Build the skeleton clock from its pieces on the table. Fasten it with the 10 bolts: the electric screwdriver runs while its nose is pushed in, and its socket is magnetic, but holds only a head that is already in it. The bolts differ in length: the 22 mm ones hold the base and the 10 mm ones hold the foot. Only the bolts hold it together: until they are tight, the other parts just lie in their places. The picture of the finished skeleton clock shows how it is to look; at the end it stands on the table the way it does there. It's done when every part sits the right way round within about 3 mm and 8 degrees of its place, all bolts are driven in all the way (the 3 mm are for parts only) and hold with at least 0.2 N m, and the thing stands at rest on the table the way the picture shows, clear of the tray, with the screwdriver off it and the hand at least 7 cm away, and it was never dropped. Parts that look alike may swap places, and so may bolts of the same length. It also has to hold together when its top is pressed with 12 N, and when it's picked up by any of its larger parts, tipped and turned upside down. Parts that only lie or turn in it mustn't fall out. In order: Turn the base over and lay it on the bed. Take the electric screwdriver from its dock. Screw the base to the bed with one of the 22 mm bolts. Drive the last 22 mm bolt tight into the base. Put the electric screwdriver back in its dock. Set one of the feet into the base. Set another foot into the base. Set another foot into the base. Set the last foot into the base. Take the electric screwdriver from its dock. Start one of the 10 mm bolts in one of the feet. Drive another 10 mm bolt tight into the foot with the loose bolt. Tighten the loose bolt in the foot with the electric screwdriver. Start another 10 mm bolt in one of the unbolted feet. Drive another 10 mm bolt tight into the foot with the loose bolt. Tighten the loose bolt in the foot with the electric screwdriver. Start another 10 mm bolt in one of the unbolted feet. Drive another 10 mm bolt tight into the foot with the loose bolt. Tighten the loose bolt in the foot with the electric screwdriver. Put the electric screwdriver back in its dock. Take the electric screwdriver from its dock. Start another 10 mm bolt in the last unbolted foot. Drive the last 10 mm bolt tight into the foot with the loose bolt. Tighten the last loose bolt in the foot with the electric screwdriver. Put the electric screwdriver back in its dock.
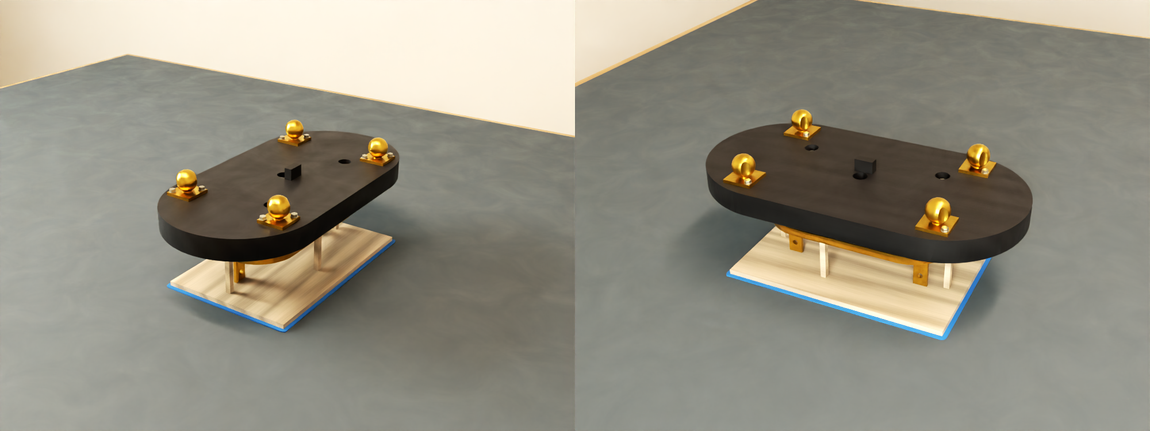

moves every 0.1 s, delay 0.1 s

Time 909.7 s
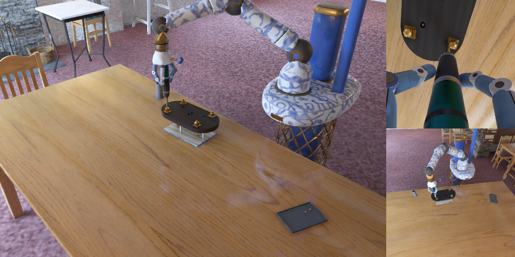C533 R468674611504600496416501445024t500470645i511514644m492510645e549592633

R501503499499500497500t500495501i514501502m483506501
R504503499499500493500t500498501i504497501m492501501
R504503499499500493500t500503501i498496501m501497501
Rt500504501m502498501
R501503500t500504500i496498500m503498500
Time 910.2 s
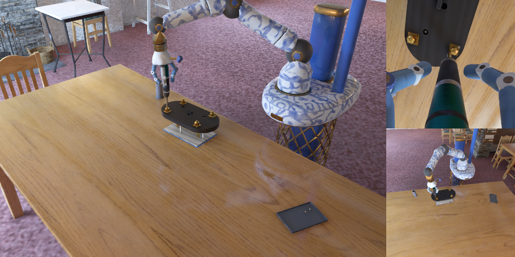C533 R469674610512599495417507445044t500464647i524514647m476514646e546595632

Rt500505500i495497500m504498500
Rt500505500m504498500
Rt500505500i496497500m504498500
Rt500505500i495497500m504498500
Rt500501500m504497500
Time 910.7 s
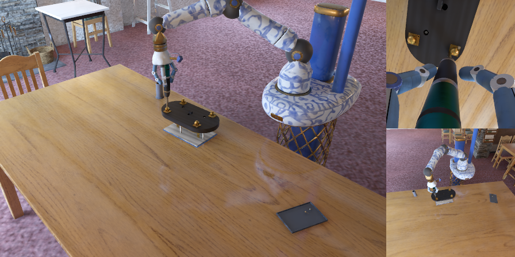C533 R469674610512599495417507445032t500471647i518510647m481511646e546596632

Ri495497500m504497500
Ri498498500m504497500
Ri500500499m504498500
Ri500500499m504498500
Rt500502499i497498499m501500499
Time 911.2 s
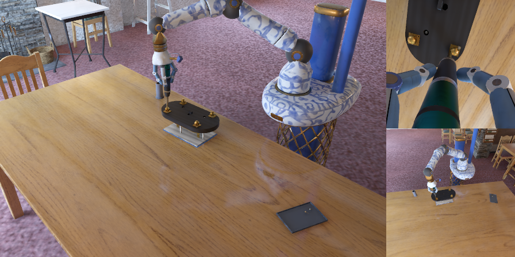C533 R469674610512599495417507445026t500470647i515509647m486508647e546596632

Rt500516494i481489490m516491490
Rt500527487i469482477m529483477
Rt500534482i463478467m535479468
Rm534480469
Rt500533482i466478468
